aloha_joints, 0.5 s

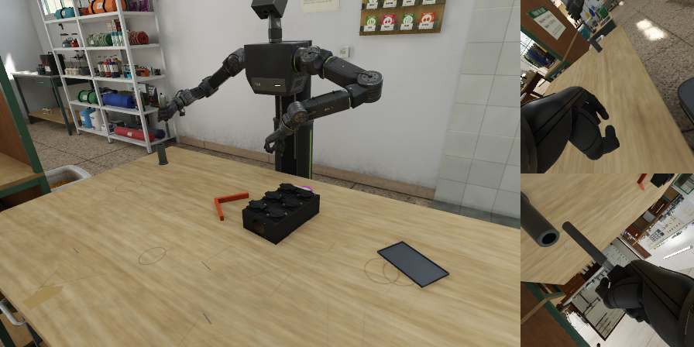R joints -17 59 2 124 1 -31 -37, 515 -386 235, 81 -58 -14, 54 81 -22, 0, tips 29 54 86, 17 31 58, 4 27 61, -7 23 58, -18 23 58. L joints 42 71 -67 120 85 -44 -31, 394 205 117, 0 0 -100, -35 94 0, 5, tips 15 -27 90, 15 -52 92, 6 -37 62, -8 -34 55, -18 -33 50. Torso joints 750. Base. Camera 1373 861 577, -73 -55 -42, -58 81 -5
[0.742, 1.247, -1.169, 2.093, 1.476, -0.771, -0.535, 0.06, 0.015, -0.027, 0.090, 0.015, -0.052, 0.092, 0.006, -0.037, 0.062, -0.008, -0.034, 0.055, -0.018, -0.033, 0.050, -0.299, 1.038, 0.041, 2.161, 0.009, -0.535, -0.639, 0.00, 0.029, 0.054, 0.086, 0.017, 0.031, 0.058, 0.004, 0.027, 0.061, -0.007, 0.023, 0.058, -0.018, 0.023, 0.058, 0.750, 0.000, 0.000, 0.000]

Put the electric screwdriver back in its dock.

[0.742, 1.247, -1.170, 2.092, 1.476, -0.771, -0.535, 0.06, 0.015, -0.027, 0.090, 0.015, -0.052, 0.092, 0.006, -0.037, 0.063, -0.008, -0.034, 0.055, -0.018, -0.033, 0.050, -0.179, 1.065, -0.047, 2.037, 0.053, -0.467, -0.647, 0.00, 0.029, 0.055, 0.085, 0.017, 0.037, 0.047, 0.004, 0.039, 0.049, -0.009, 0.037, 0.045, -0.018, 0.034, 0.037, 0.750, 0.000, 0.000, 0.000]
